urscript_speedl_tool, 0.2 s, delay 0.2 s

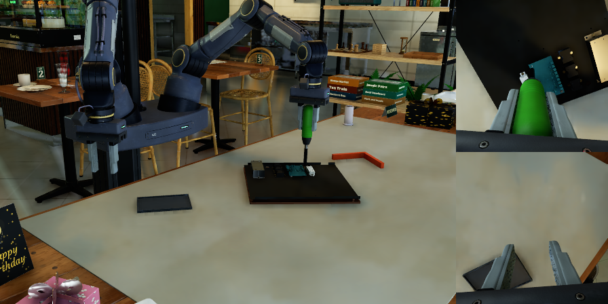R -303 395 1120, 0 100 0, -98 0 21, 40. L 246 367 1431, -1 100 -1, -90 0 44, 31. Base. Camera 546, 0 30 95, 100 -1 0

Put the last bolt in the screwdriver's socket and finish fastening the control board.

speedl(in_tool([0.000, 0.000, 0.000, 0.00, 0.00, 0.00]), a=5) # right
rq_move(162) # right
speedl(in_tool([0.000, -0.001, 0.028, 0.00, 0.00, 0.00]), a=5) # left
rq_move(254) # left
set_base([0.000, 0.000, 0.00])
